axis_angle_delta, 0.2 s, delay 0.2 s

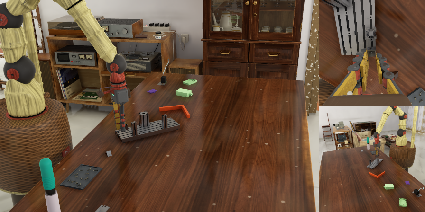R 454 71 85, -1 1 -100, 67 -74 -1, 16. Base. Camera 1086 -1303 809, -29 87 -39, 95 30 -4

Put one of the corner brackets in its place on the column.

position: 0.2 0.3 -0.3; rotation: 0.21 -0.66 0.72 0.1; gripper: 0.7
